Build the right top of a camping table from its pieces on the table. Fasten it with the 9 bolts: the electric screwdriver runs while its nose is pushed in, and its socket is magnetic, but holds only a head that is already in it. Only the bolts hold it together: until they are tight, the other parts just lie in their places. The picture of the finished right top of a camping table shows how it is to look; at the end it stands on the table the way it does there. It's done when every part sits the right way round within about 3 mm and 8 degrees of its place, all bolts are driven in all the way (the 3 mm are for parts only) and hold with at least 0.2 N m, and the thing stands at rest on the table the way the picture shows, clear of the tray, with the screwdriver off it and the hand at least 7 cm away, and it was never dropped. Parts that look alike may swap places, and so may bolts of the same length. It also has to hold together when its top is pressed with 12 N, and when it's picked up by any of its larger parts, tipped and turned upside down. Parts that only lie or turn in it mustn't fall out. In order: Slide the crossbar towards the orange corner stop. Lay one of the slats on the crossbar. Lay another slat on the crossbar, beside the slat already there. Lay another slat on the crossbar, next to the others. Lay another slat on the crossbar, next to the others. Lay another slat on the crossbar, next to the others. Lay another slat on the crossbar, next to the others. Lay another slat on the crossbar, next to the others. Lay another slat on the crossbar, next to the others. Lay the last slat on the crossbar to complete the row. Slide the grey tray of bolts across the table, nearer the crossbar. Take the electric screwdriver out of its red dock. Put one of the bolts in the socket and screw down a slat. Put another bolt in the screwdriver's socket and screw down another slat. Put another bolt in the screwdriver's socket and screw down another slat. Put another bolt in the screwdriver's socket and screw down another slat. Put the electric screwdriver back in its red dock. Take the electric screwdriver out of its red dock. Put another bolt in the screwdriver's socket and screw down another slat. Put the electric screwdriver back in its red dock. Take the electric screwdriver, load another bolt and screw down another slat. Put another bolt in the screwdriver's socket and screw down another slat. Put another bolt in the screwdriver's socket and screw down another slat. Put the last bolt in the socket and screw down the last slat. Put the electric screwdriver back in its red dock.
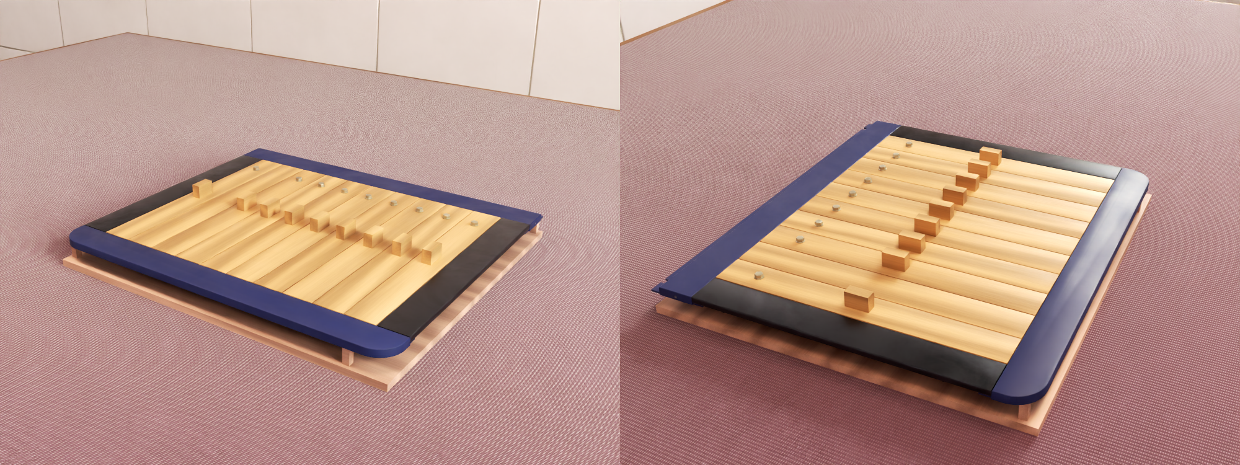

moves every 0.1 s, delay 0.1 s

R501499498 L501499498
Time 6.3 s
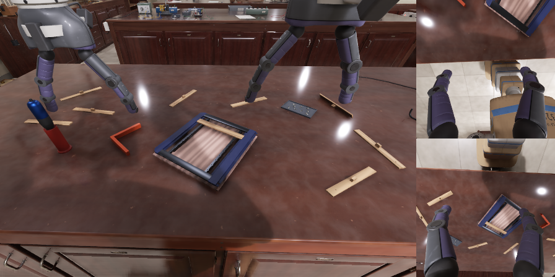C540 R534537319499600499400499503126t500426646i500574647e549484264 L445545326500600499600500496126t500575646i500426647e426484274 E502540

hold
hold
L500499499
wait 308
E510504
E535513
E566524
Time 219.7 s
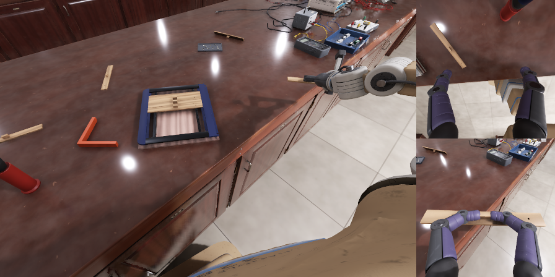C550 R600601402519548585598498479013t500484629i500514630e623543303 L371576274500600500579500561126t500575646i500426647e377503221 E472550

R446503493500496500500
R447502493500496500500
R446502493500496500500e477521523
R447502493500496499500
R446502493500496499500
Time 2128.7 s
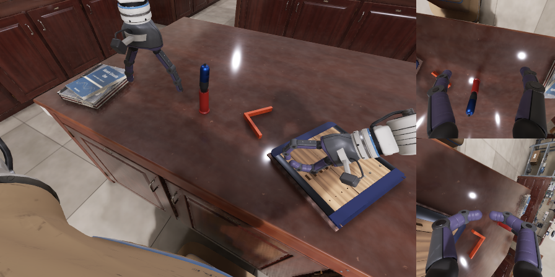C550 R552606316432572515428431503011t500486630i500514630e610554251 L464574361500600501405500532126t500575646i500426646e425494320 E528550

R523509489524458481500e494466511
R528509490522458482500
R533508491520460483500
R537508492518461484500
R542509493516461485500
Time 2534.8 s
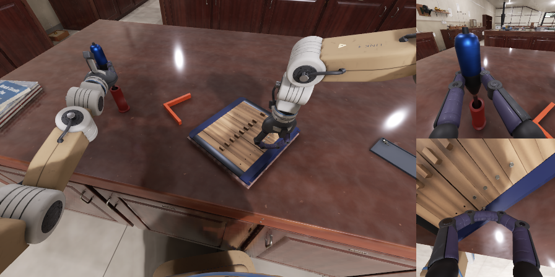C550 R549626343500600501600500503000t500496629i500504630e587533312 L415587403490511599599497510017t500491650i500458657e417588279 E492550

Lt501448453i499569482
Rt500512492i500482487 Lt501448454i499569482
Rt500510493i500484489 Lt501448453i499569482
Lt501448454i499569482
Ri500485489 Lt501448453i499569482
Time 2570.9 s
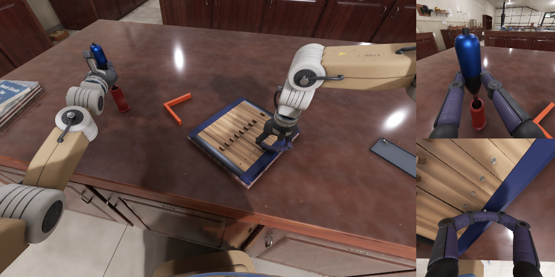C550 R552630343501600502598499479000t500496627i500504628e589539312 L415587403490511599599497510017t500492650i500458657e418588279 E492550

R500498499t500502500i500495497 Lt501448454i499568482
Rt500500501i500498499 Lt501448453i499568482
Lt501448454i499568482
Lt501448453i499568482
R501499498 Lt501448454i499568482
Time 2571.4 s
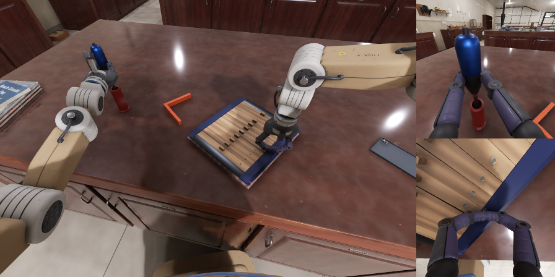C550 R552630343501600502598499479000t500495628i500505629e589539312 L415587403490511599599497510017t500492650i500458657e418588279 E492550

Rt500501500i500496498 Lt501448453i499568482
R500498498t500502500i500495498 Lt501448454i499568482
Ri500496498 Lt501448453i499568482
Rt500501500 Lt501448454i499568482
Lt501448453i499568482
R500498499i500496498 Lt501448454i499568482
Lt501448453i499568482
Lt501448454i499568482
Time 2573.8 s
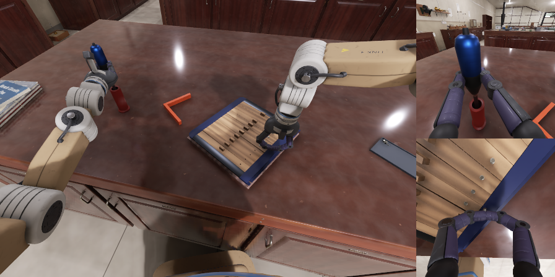C550 R552628343501600502598499478000t500495629i500504630e590537311 L415587403490511599599497510017t500492650i500458657e418588279 E492550

R500494499 Lt501448453i499568482
R500495498 Lt501448454i499568482
Lt501448453i499568482
Lt501448455i499568482
Lt501448453i499568482
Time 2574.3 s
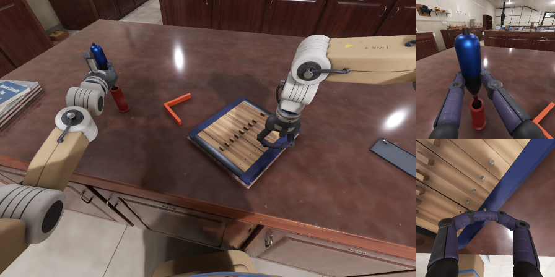C550 R552626343501600502598499478000t500495629i500504630e590536311 L415587403490511599599497510017t500492650i500458657e418588279 E492550

Lt501448455i499568482
Lt501448453i499568482
Lt501448454i499568482
R500498499 Lt502448453i499568482
Lt501448454i499568482
Lt502448453i499568482
Lt501448454i499568482
Lt502448453i499568482
Lt502448454i499568482
Lt502448453i499568482
Lt502448454i499568482
Lt502448453i499568482
Lt502448454i499568482
Lt502448453i499568482
Lt502448454i499568482
Lt502448453i499568482
Lt502448455i499568482
Lt502448453i499568482
Lt502448455i499568482
Lt502448453i499568482
Lt502448454i499568482
Lt502448453i499568482
Lt502448454i499568482
Lt502448453i499568482
Lt502448454i499568482
Lt502448453i499568482
Lt502448454i499568482
Lt502448453i499568482
Lt502448454i499568482
Lt502448453i499568482
Lt502448454i499568482
Lt502448453i499568482
Lt502448455i499568482
Lt502448453i499568482
Lt502448455i499568482
Lt502448453i499568482
Lt502448454i499568482
Lt502448453i499568482
Lt502448454i499568482
Lt502448453i499568482
Lt502448454i499568482
Lt502448453i499568482
Lt502448454i499568482
Lt502448453i499568482
Lt502448454i498568482
Lt502448453i498568482
Lt502448455i498568482
Lt502448453i498568482
Lt502448455i498568482
Lt502448453i498568482
Lt502448454i498568482
Lt502448453i498568482
Lt502448454i498568482
Lt502448453i498568482
Lt502448454i498568482
Lt502448453i498568482
Lt502448454i498568482
Lt502448453i498568482
Lt502448454i498568482
Lt502448453i498568482
Lt502448455i498568482
Lt502448453i498568482
Lt502448455i498568482
Lt502448453i498568482
Lt502448454i498568482
Lt502448453i498568482
Lt502448454i498568482
Lt502448453i498568482
Lt502448454i498568482
Lt502448453i498568482
Lt502448454i498568482
Lt502448453i498568482
Lt502448455i498568482
Lt502448453i498568482
Lt502448455i498568482
Lt502448453i498568482
Lt502448454i498568482
L500497498t502448453i498568482
L500495498t502448454i498568482
L500492498t502448453i498568482
L499486498t502448454i498568482
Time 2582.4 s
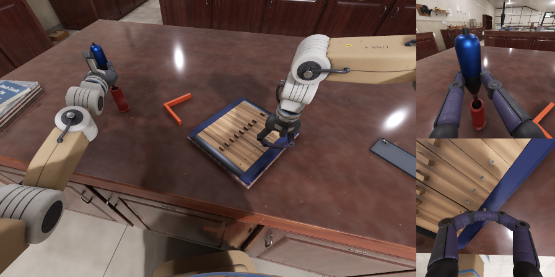C550 R552626343501600502598499478000t500495629i500504630e590536311 L415586403490511599599497510017t500492650i500458657e417588279 E492550

L500480498t502448453i498568482
L500471498t502448454i498568482
L500467499t502448453i498568482
L500469499t502448454i498568482
L500474499t502448453i498568482
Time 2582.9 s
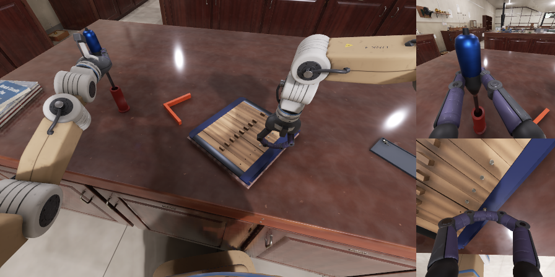C550 R552626343501600502598499478000t500495629i500504630e590536311 L415575403490511599599497510017t500492650i500458657e417586280 E492550

L500480498t502448455i498568482
L500488498t502448453i498568482
Lt502448455i498568482
Lt502448453i498568482
Lt502448454i498568482
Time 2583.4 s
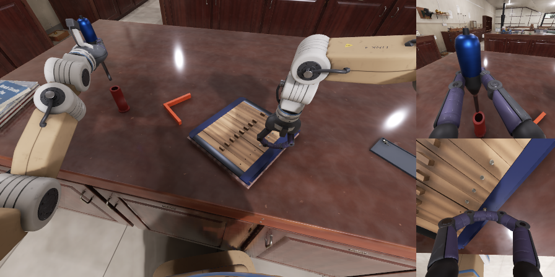C550 R552626343501600502598499478000t500495629i500504630e590536311 L415568403490511599599497510017t500492650i500458657e417584282 E492550

Lt502448453i498568482
Lt502448454i498568482
Lt502448453i498568482
Lt502448454i498568482
Lt502448453i498568482
Lt502448454i498568482
Lt502448453i498568482
Lt502448455i498568482
Lt502448453i498568482
Lt502448455i498568482
Lt502448453i498568482
Lt502448454i498568482
Lt502448453i498568482
Lt502448454i498568482
Lt502448453i498568482
Lt502448454i498568482
Lt502448453i498568482
Lt502448454i498568482
Lt502448453i498568482
Lt502448455i498568482
Lt502448453i498568482
Lt502448455i498568482
Lt502448453i498568482
Lt502448454i498568482
Lt502448453i498568482
Lt502448454i498568482
Lt502448453i498568482
Lt502448454i498568482
Lt502448453i498568482
Lt502448454i498568482
Lt502448453i498568482
Lt502448455i498568482
Lt502448453i498568482
Lt502448455i498568482
Lt502448453i498568482
Lt502448454i498568482
R499498498500501499500e494497502 Lt502448453i498568482
R499498497499504499500 Lt502448454i498568482e498496502
R498496495499508499500e492494502 L501497498t502448453i498568482
R497495493498514499500 L502496499501501500500t502448454i498568482e499496502
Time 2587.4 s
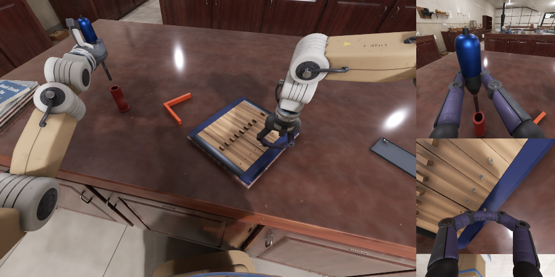C550 R552625343502600501597498475000t500495629i500504630e589535311 L415568403490511599599497510017t500492650i500458657e416584282 E492550

R496495491498520498500e489494502 L504499498t502448453i498568482
R495494490497525498500 L504501499500502500500t502448454i498568482
R493489489496531498500e487489502 L505493499501503500500t502448453i498568482
R493492486495536497500e488493502 L506499498500503500500t502448455i498568482e501500502
R493490488495538497500e488491501 L507497498501503500500t502448453i498568482
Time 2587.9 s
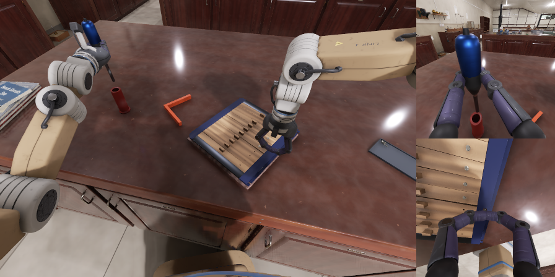C550 R549625338504600494577493437000t500495629i500504630e586535312 L417570404494510599600496507017t500492650i500458657e416585282 E492550

R493491488495538497500 L507502499501503499500t502448455i498568482
R492488491496538499500e496495500 L507494499502504499500t502448453i498568482
R493491491495540499500e499495499 L509497498501505500500t502448454i498568482
R493491493495541500500 L511497497501505500500t502448453i498568482
R492491495495541500500 L512500498501506499500t502448454i498568482
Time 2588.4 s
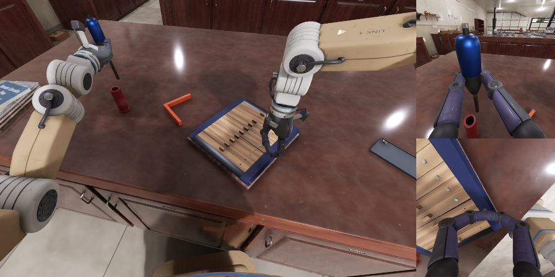C550 R545618333499599484517484403000t500495629i500504630e584527312 L421568403501509600600495500017t500492650i500458657e416583281 E492550

R492489498495541502500e507499499 L513495498502507498500t502448453i498568482
R492492499494540503500 L514499497501507499500t502448454i498568482e499495500
R491493500494539503500e510505498 L514499496501507499500t502448453i498568482
R491496501493537503500 L514504496500507499500t502448455i498568482
R490492504493536504500 L514497497501507498500t502448453i498568482
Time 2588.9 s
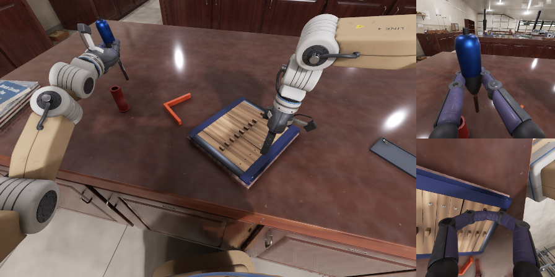C550 R539614334481596481445473421000t500495629i500504630e591530310 L429569403514506599599492487017t500492650i500458657e416585281 E492550

R490495503492534505500 L515500496501507498500t502448455i498568482
R490495504493532505500 L514500495501508498500t502448453i498568482
R489496505492532505500 L514500494500508498500t502448454i498568482
R489496505492530505500 L514500494500508498500t502448453i498568482
R488497506491529505500 L516500493500508498500t502448454i498568482
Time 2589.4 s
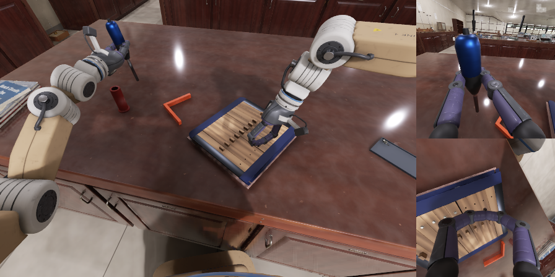C550 R534612337462591484414459469000t500495629i500504630e597537308 L437570401527505596596488473017t500492650i500458657e416585281 E492550

R488498506491528506500 L515501493500508497500t502448453i498568482
R487499507490528506500 L514501492500508497500t502448454i498568482
R487499507489527506500 L513501492500508498500t502448453i498568482
R485499507489526506500 L513500492499507498500t502448454i498568482
R483499508489527506500 L512500492499507498500t502448453i498568482
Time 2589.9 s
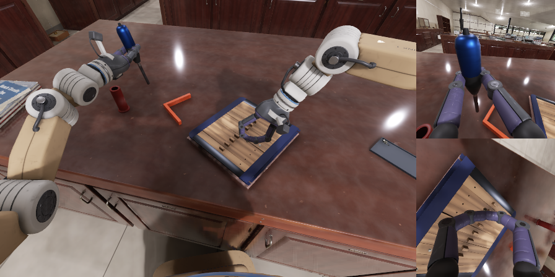C550 R527612342447584491416449521000t500495629i500504630e600544307 L445571398540504592591484461017t500492650i500458657e415585281 E492550

R481500509488528507500 L512501491499508497500t502448455i498568482
R479500510486528507500 L512502490499508497500t502448453i498568482
R477501511485528508500 L513502489498508497500t502448455i498568482
R475502512485528508500 L513502488498508497500t502448453i498568482
R474503512485528508500 L512501488498508497500t502448454i498568482
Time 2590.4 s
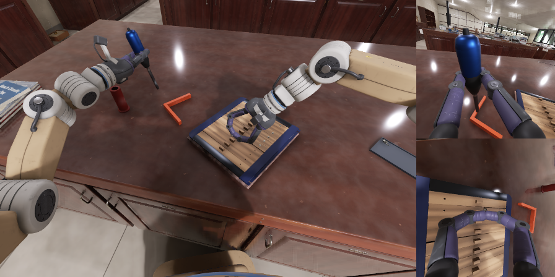C550 R517613347435576499442452566000t500495629i500504630e599551307 L451573394551504586584478451017t500492650i500458657e415585281 E492550

R473502512486527508500 L511501489498508497500t502448453i498568482
R473503512487526508500 L511501489498507497500t502448454i498568482
R474503512488523509500 L511502489498507498500t502448453i498568482
R475503512489522509500e486516500 L511502488498507497500t502448454i498568482
R477503511490520509500 L509501488498507497500t502448453i498568482
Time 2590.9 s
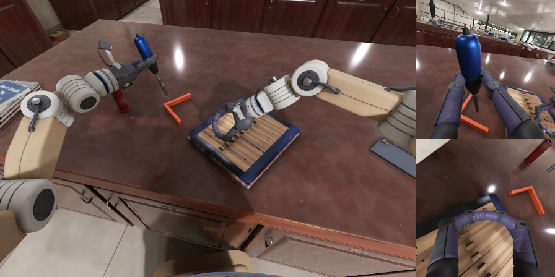C550 R503615355427567513486467593000t500495629i500504630e592561308 L457575389562504578576471441017t500491650i500458657e415585281 E492550

R478503510492518508500 L509501487498507497500t502448455i498568482
R479502510494516508500t500503499i500495497 L509501488498507497500t502448453i498568482
R481501510495514508500t500504498i500494496 L509501487497507498500t502448455i498568482
R483501509495513509500i500493496 L509501487497507498500t502448453i498568482
R484501508496512509500t500505497i500492495 L508500489498506498500t502448454i498568482
